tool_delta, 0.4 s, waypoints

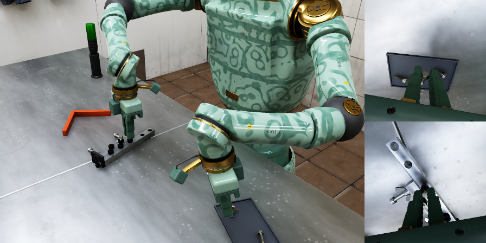R -154 560 874, 0 100 0, 51 0 -86, 9. L 92 549 565, 19 98 3, -15 0 99, 13. Base. Camera 613, 0 51 86, 100 0 0

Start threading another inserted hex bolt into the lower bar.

R501500502500501600497 L525534481487501432495 B500500500
